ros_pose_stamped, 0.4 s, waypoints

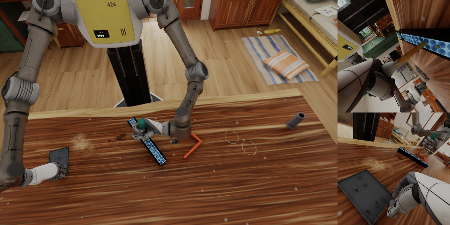R 675 -312 34, -5 -11 -99, -41 91 -8, 0, tips 18 40 123, 19 62 124, 7 47 80, -11 43 71. L 595 58 166, 48 -88 -5, 88 48 3, 0, tips 22 -63 116, 22 -40 74, 6 -39 73, -10 -36 67. Base. Camera 954 203 869, -56 4 -83, 11 99 -2
right_pose: {position: {x: 0.6752, y: -0.3115, z: 0.0342}, orientation: {x: 0.209, y: -0.976, z: 0.048, w: 0.034}}
right_gripper: {position: 0.0000}
right_thumb: {thumb_x: 0.0178, thumb_y: 0.0396, thumb_z: 0.1226}
right_index: {index_x: 0.0188, index_y: 0.0621, index_z: 0.1238}
right_middle: {middle_x: 0.0072, middle_y: 0.0469, middle_z: 0.0804}
right_ring: {ring_x: -0.0110, ring_y: 0.0433, ring_z: 0.0712}
left_pose: {position: {x: 0.5949, y: 0.0578, z: 0.1660}, orientation: {x: 0.381, y: 0.618, z: -0.341, w: 0.597}}
left_gripper: {position: 0.0000}
left_thumb: {thumb_x: 0.0223, thumb_y: -0.0631, thumb_z: 0.1158}
left_index: {index_x: 0.0216, index_y: -0.0398, index_z: 0.0738}
left_middle: {middle_x: 0.0056, middle_y: -0.0390, middle_z: 0.0733}
left_ring: {ring_x: -0.0101, ring_y: -0.0358, ring_z: 0.0668}
base: {forward: 0.0000, left: 0.0000, turn_left: 0.000}

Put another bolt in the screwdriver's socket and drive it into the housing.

right_pose: {position: {x: 0.6756, y: -0.3114, z: 0.0339}, orientation: {x: 0.209, y: -0.976, z: 0.048, w: 0.034}}
right_thumb: {thumb_x: 0.0177, thumb_y: 0.0395, thumb_z: 0.1226}
right_index: {index_x: 0.0187, index_y: 0.0620, index_z: 0.1240}
right_middle: {middle_x: 0.0071, middle_y: 0.0470, middle_z: 0.0806}
right_ring: {ring_x: -0.0110, ring_y: 0.0431, ring_z: 0.0711}
left_pose: {position: {x: 0.5936, y: 0.0590, z: 0.1704}, orientation: {x: 0.383, y: 0.612, z: -0.339, w: 0.603}}
left_thumb: {thumb_x: 0.0235, thumb_y: -0.0711, thumb_z: 0.1109}
left_index: {index_x: 0.0223, index_y: -0.0468, index_z: 0.0610}
left_middle: {middle_x: 0.0066, middle_y: -0.0500, middle_z: 0.0643}
left_ring: {ring_x: -0.0103, ring_y: -0.0447, ring_z: 0.0586}
base: {forward: 0.0001, left: -0.0001, turn_left: 0.000}
